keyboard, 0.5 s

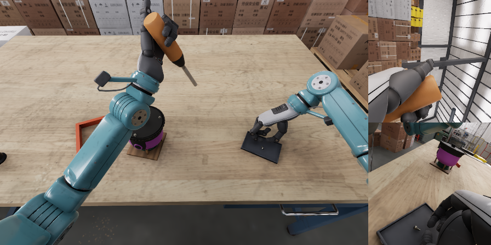R 256 487 327, -5 96 -28, -99 -1 15, 2, tips 18 35 106, 18 59 108, 7 44 75. L -8 130 380, 68 -73 0, 8 8 -99, 0, tips 65 -96 78, 20 -28 80, 4 -26 67. Base. Head 0 50. Camera 501, 0 77 64, 100 0 0

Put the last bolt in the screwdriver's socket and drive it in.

R> a4 f6 s8 q3
